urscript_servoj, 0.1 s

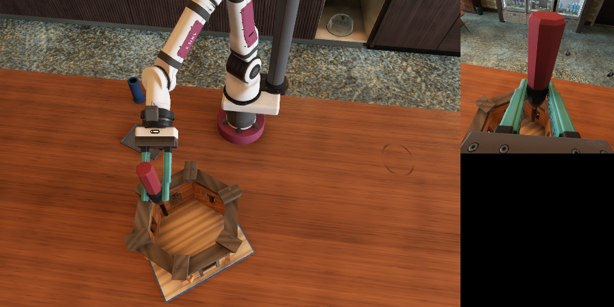R joints 35 3 124 85 43 51, 454 -137 339, 90 11 -43, 12 -99 -1, 30. Camera 707 46 936, -53 -6 -85, -12 99 0
servoj([0.6046, 0.0505, 2.1651, 1.4763, 0.7482, 0.8917])
rq_move(161)

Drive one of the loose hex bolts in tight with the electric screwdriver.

servoj([0.4694, 0.1382, 2.0556, 1.5723, 0.6496, 0.9213])
rq_move(254)
